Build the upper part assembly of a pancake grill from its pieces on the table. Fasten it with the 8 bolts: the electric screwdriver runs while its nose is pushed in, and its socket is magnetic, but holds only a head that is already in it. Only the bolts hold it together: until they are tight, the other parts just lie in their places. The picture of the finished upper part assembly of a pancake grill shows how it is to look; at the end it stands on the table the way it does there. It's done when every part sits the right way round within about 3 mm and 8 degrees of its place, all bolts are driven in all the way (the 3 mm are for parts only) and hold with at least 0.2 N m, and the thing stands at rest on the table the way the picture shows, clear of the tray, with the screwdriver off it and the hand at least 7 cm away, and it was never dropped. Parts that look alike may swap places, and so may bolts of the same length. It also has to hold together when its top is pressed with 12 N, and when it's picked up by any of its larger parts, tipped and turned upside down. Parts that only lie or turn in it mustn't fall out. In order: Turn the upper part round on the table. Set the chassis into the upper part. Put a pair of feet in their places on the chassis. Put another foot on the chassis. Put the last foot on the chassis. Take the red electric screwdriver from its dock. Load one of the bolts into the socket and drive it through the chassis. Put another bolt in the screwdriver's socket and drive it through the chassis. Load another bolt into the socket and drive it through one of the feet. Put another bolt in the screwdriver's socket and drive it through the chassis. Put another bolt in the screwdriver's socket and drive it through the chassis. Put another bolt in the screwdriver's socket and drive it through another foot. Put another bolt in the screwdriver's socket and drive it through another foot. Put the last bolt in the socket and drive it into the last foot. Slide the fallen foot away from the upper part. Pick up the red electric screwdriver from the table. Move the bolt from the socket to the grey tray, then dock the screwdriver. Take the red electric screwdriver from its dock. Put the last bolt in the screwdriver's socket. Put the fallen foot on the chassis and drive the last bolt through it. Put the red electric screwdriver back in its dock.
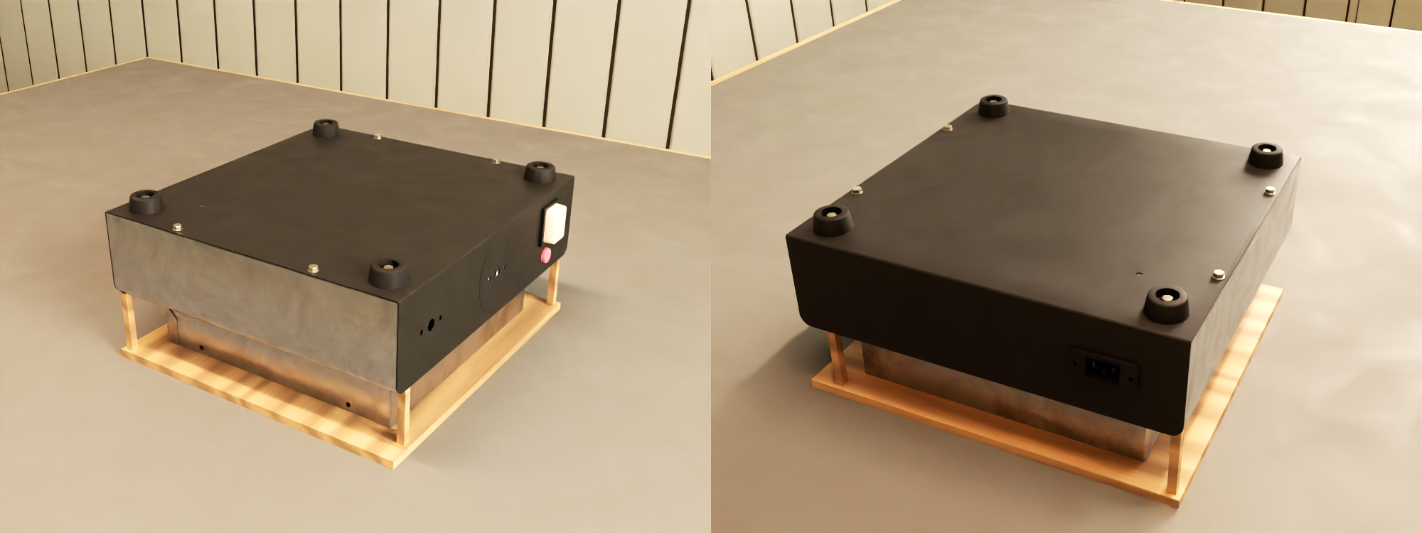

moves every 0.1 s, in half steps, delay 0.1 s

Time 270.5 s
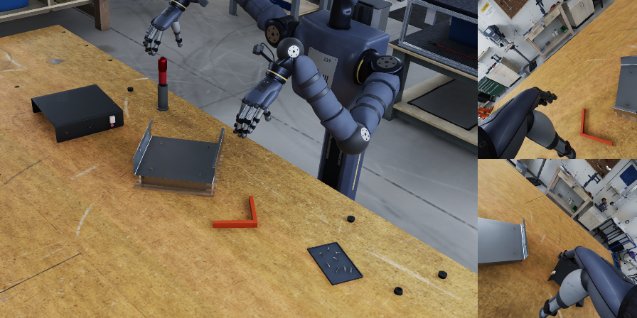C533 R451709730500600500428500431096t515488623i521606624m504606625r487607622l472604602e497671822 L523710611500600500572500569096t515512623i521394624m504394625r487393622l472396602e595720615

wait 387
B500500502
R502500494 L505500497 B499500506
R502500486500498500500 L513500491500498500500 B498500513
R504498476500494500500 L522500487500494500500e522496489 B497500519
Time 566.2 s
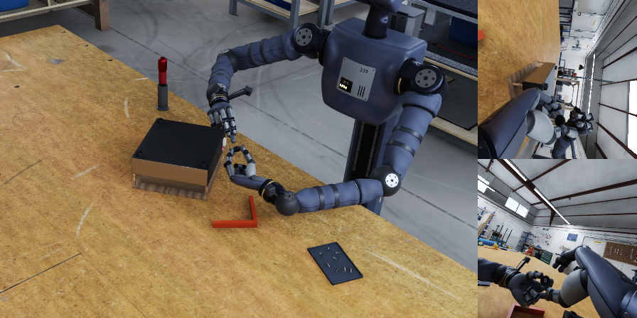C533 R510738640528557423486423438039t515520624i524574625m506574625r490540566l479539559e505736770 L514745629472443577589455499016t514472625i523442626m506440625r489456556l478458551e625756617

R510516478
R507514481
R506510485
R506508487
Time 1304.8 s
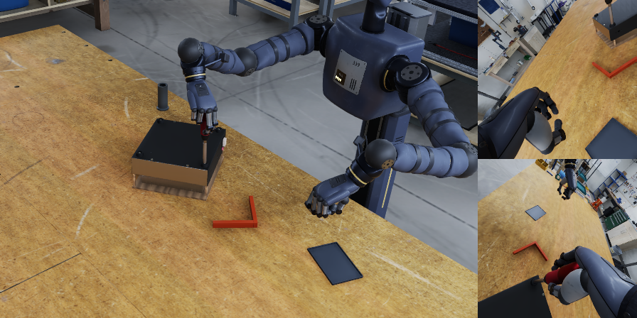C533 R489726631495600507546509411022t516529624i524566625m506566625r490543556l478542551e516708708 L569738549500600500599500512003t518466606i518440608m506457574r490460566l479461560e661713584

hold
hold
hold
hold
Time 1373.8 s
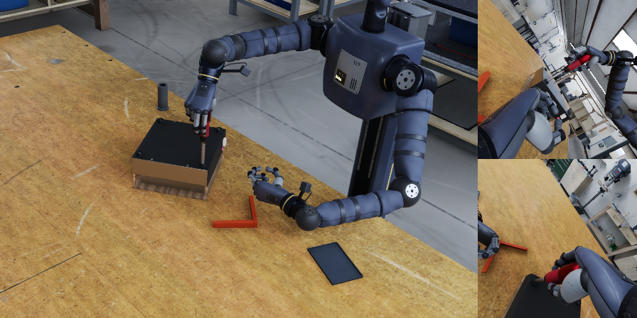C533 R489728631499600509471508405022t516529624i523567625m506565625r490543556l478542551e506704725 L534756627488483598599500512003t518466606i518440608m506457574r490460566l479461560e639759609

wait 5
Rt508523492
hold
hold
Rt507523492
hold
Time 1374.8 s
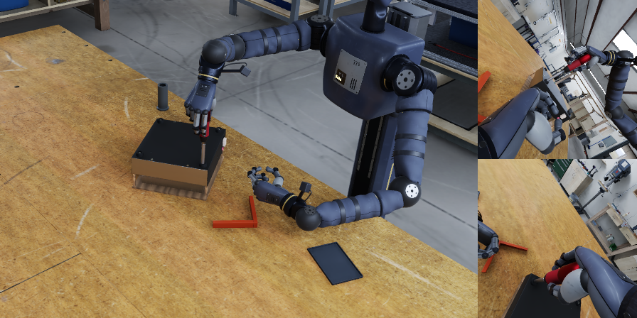C533 R489728631499600509471508405022t516529624i523567625m506565625r490543556l478542551e506704725 L534756627488483598599500512003t518466606i518440608m506457574r490460566l479461560e639759609

hold
hold
hold
hold
Rm500493498
Rt506523492
hold
hold
hold
hold
hold
hold
hold
Rt505523492
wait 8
R501506498t504523492
R501502498
R499500498
R499498498
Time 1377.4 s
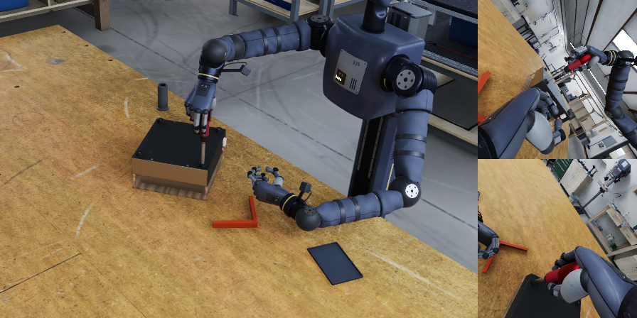C533 R489727631499600509471508405022t516529624i523567625m505565625r490543556l478542551e506704725 L534757627488483598599500512003t518466606i518440608m506457574r490460566l479461560e639759609

hold
hold
hold
hold
hold
hold
Rt503523492
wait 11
Rt502523492
hold
hold
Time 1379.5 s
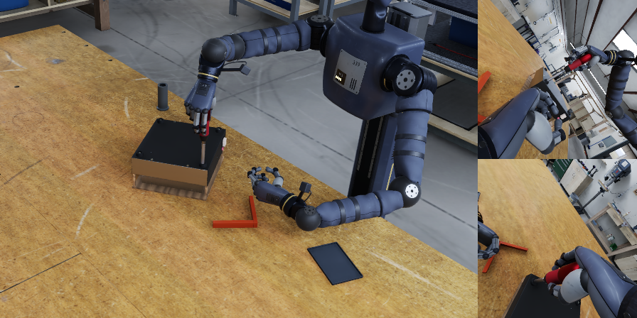C533 R489727631499600509471508405022t515529624i523567625m505565625r490543556l478542551e506703725 L534757627488483598599500512003t518466606i518440608m506457574r490460566l479461560e639759609

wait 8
Rt502522492
hold
hold
hold
hold
Rt501522492
hold
hold
Rm501492497
hold
hold
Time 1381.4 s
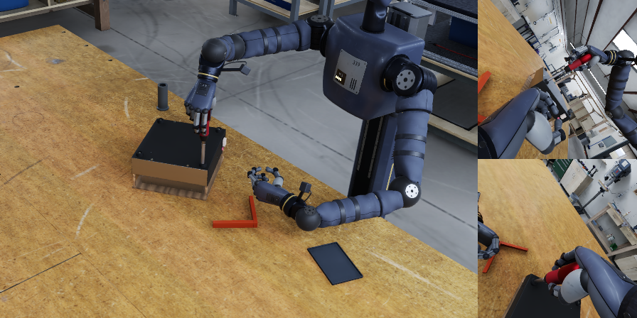C533 R489727631499600509471508405022t515529624i523567625m506565625r490543556l478542551e506703725 L534757627488483598599500512003t518466606i518440608m506457574r490460566l479461560e639759609

hold
hold
Ri499488497
hold
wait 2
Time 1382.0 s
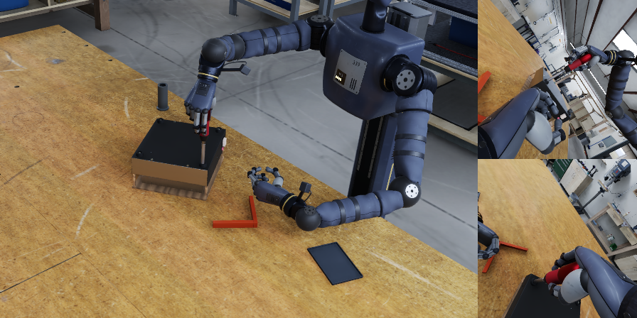C533 R489727631499600509471508405022t515529624i523567626m506566625r490543556l478542551e506703725 L534757627488483598599500512003t518466606i518440608m506457574r490460566l479461560e639759609

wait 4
R501502498
R502500501
R504498501
R504496501t502522493
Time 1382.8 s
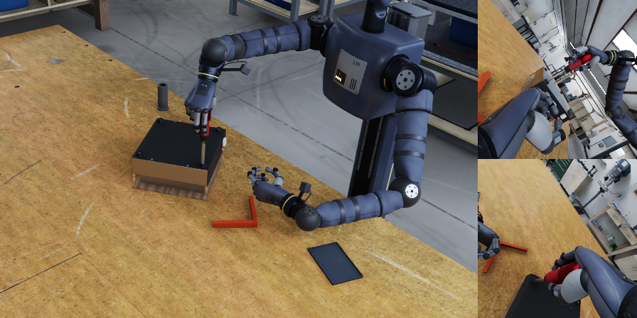C533 R489727632499600509471508405022t515529623i523567626m506566625r490543556l478542551e505703725 L534757627488483598599500512003t518466606i518440608m506457574r490460566l479461560e639759609

hold
hold
R502496501
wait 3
Ri499488496
hold
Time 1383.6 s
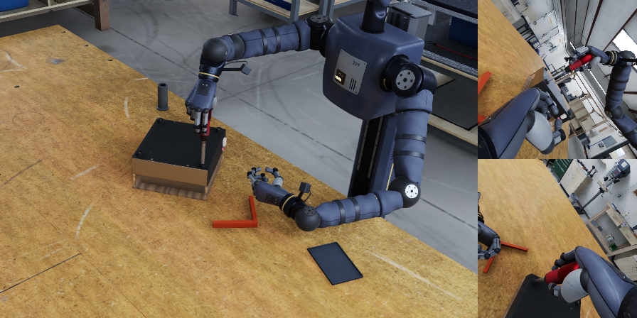C533 R489727632499600508471508405022t515530624i524567625m506566625r490543556l478542551e505703726 L534757627488483598599500512003t518466606i518440608m506457574r490460566l479461560e639759609

hold
hold
Rm499490497
hold
Rt503521493
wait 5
Rm500490496
hold
hold
hold
hold
R500496500
R500494500
hold
hold
R502492501
hold
hold
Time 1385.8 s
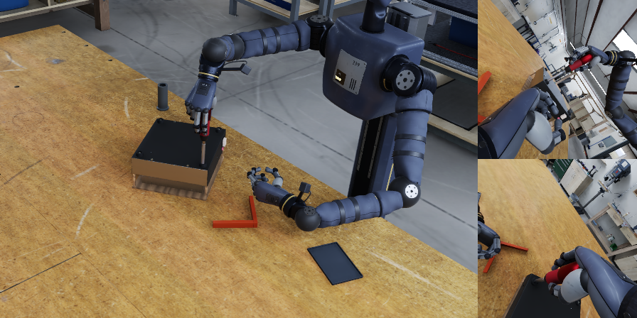C533 R489727632499600509471508405022t515530624i524567625m506566625r490543556l478542551e505703725 L534757627488483598599500512003t518466606i518440608m506457574r490460566l479461560e639759609

hold
hold
Ri498487496
hold
hold
hold
Rt504521492
hold
Rt504521493
R502494501
hold
hold
hold
hold
hold
Rt503521493
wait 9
Ri497487496
hold
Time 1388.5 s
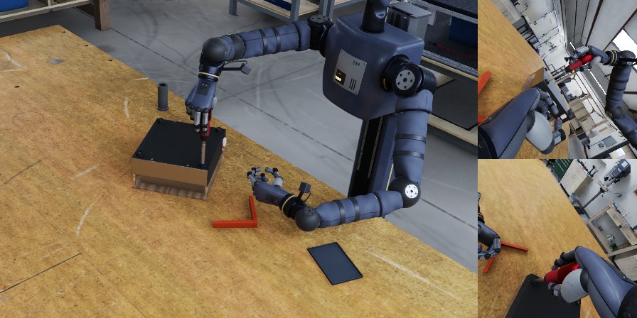C533 R489727632499600508471508405022t515530624i524567625m506566625r490543556l478542551e505703726 L534757627488483598599500512003t518466606i518440608m506457574r490460566l479461560e639759609

hold
hold
hold
hold
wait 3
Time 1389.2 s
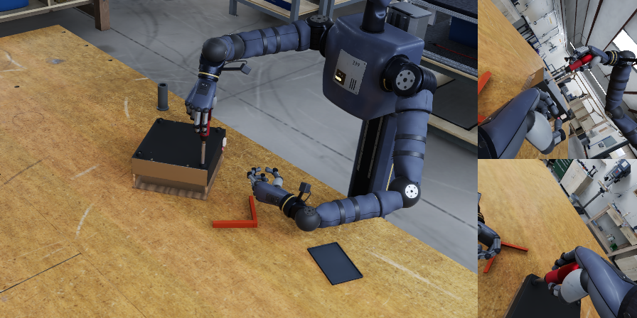C533 R489727632500600508471508405022t515530624i523567625m505566625r490543556l478542551e505703725 L534757627488483598599500512003t518466606i518440608m506457574r490460566l479461560e639759609

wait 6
Rt502521493
hold
R503494505500500500500
R504496507498500501500m501490496
R506496510495500503500
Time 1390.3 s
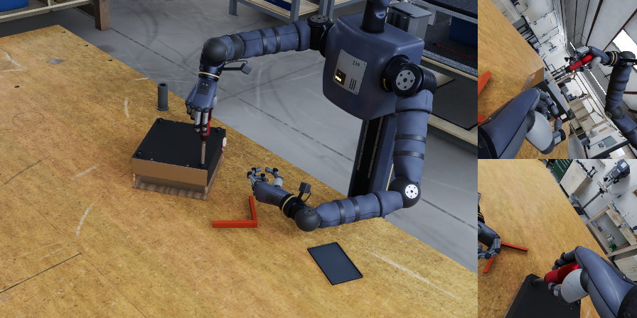C533 R489727632499600507471507405022t515530624i523567625m506566625r490543556l478542551e505704726 L534757627488483598599500512003t518466606i518440608m506457574r490460566l479461560e639759609

R508496510495500503500
R508496510495500503500
R508496510495500503500
R506496508
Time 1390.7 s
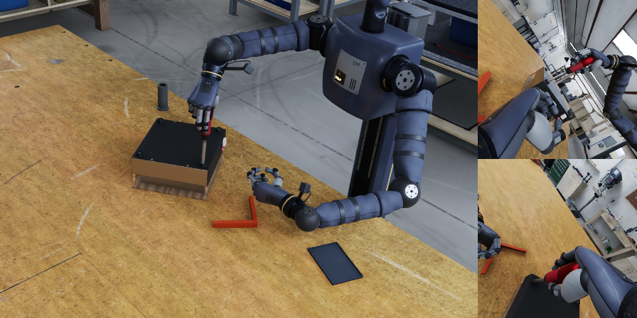C533 R490727634496600503471501404022t515530624i523567625m507566625r490543556l478542551e504706730 L534757627488483598599500512003t518466606i518440608m506457574r490460566l479461560e639759609

hold
hold
hold
R504496501500500500500
hold
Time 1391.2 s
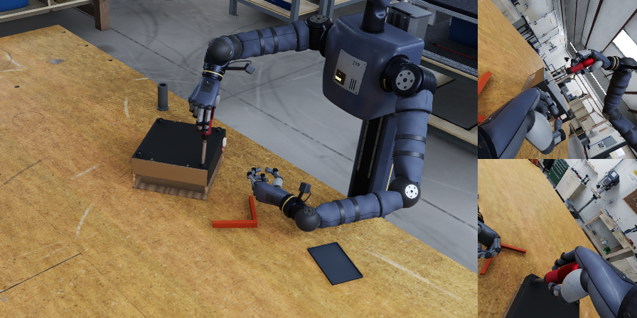C533 R490727634495600501471500404022t515530624i523567625m507566625r490543556l478542551e503706732 L534757627488483598599500512003t518466606i518440608m506457574r490460566l479461560e639759609

Ri499488497
hold
hold
Ri498487496
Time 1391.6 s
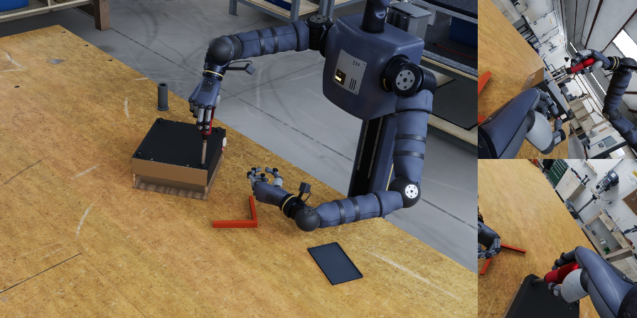C533 R491727634495600501471500404022t515530624i524567626m507566625r490543556l478542551e503707732 L534757627488483598599500512003t518466606i518440608m506457574r490460566l479461560e639759609

hold
hold
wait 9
Rm499489495
hold
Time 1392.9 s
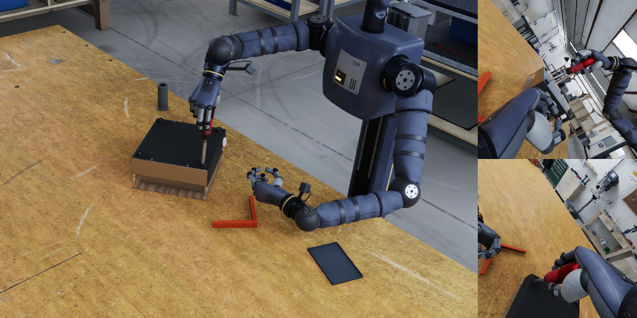C533 R491727634495600501471500404022t515530624i524567625m507566625r490543556l478542551e503707732 L534757627488483598599500512003t518466606i518440608m506457574r490460566l479461560e639759609

hold
hold
hold
hold
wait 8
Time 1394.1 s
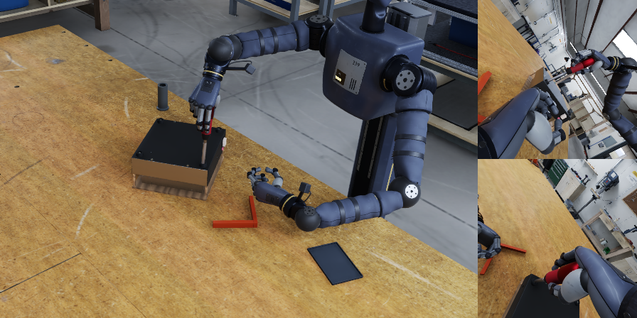C533 R491727634495600501471500404022t515530624i523567625m506566625r490543556l478542551e503707732 L534757627488483598599500512003t518466606i518440608m506457574r490460566l479461560e639759609

hold
hold
hold
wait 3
R503496503500500500500
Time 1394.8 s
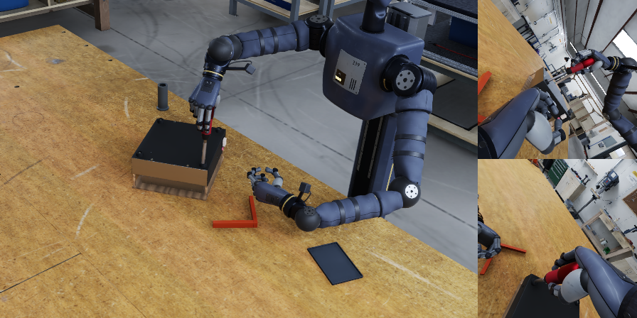C533 R491727634495600501471500404022t515530624i523567625m506566625r490543556l478542551e503707732 L534757627488483598599500512003t518466606i518440608m506457574r490460566l479461560e639759609

R506494508498500501500
R508496510495500503500
R505496512493500502500t503520493
R507494512493500502500
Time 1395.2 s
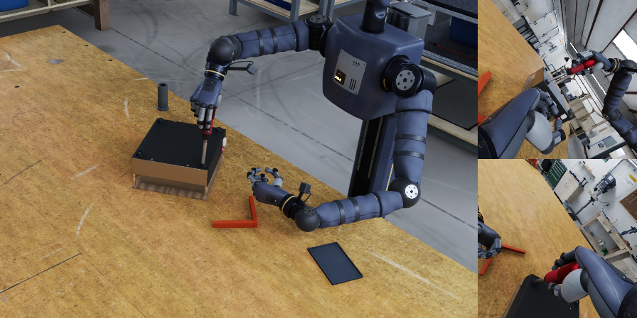C533 R491727635493600498471496404022t515530624i523567625m506566625r490543556l478542551e503708734 L534757627488483598599500512003t518466606i518440608m506457574r490460566l479461560e639759609

R509494513493500504500
R507494512
R506494510
hold
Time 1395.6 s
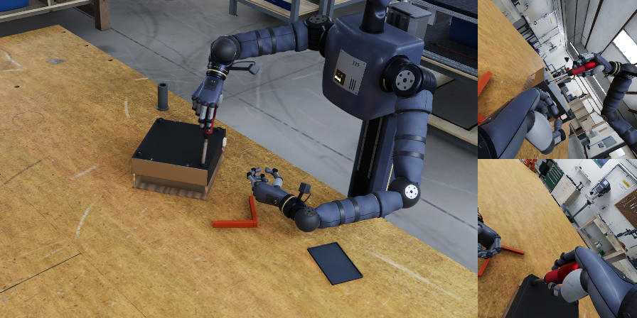C533 R492727636491599495471493405022t515530624i523567625m506566625r490543556l478542551e502709737 L534757627488483598599500512003t518466606i518440608m506457574r490460566l479461560e639759609

R505496505
hold
hold
hold
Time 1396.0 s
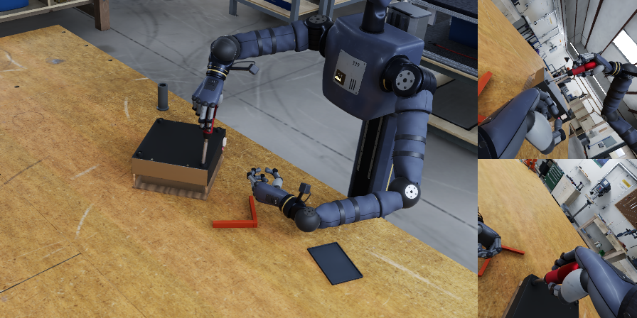C533 R492727636491600495471493405022t515530624i523567625m506566625r490543556l478542551e502709737 L534757627488483598599500512003t518466606i518440608m506457574r490460566l479461560e639759609

hold
hold
hold
hold
hold
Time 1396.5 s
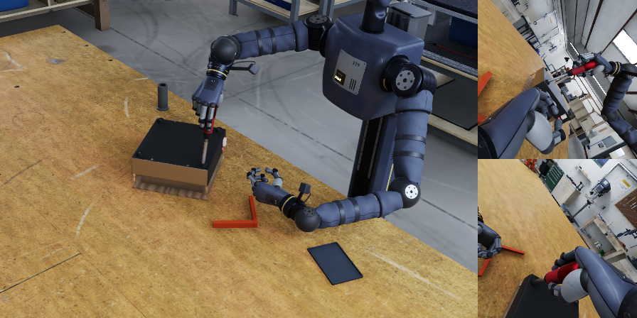C533 R492727636491600495471493405022t515530624i523567625m506566625r490543556l478542551e502709737 L534757627488483598599500512003t518466606i518440608m506457574r490460566l479461560e639759609

hold
hold
hold
hold
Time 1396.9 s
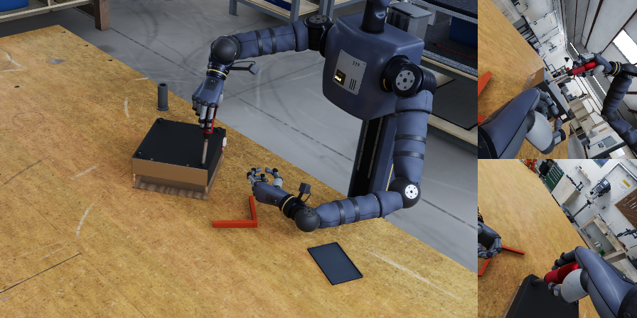C533 R492727636492600495471493405022t515530624i523567625m506566625r490543556l478542551e502709737 L534757627488483598599500512003t518466606i518440608m506457574r490460566l479461560e639759609

hold
hold
hold
hold
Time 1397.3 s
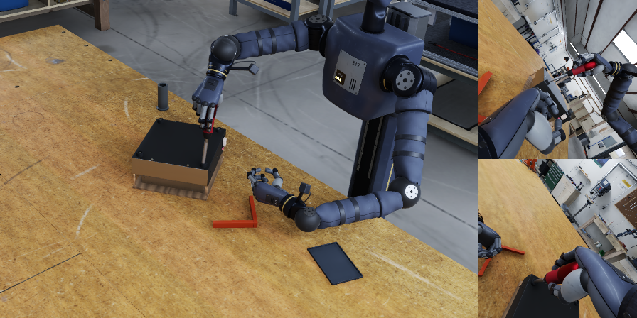C533 R492727636492600495471493405022t515530624i523567625m506566625r490543556l478542551e502709737 L534757627488483598599500512003t518466606i518440608m506457574r490460566l479461560e639759609

hold
hold
Rt502520493
hold
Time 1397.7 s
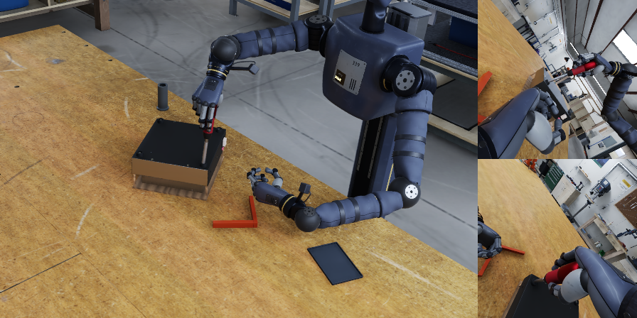C533 R492727636492600495471493405022t515530624i523567625m506566625r490543556l478542551e502709737 L534757627488483598599500512003t518466606i518440608m506457574r490460566l479461560e639759609

hold
hold
hold
hold
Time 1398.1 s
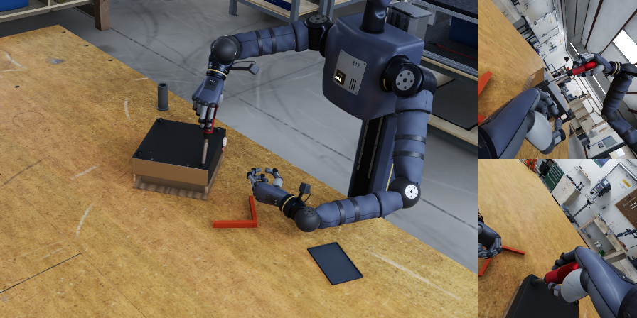C533 R492727636492600495471493405022t515530624i523567625m506566625r490543556l478542551e502709737 L534757627488483598599500512003t518466606i518440608m506457574r490460566l479461560e639759609

hold
hold
hold
hold
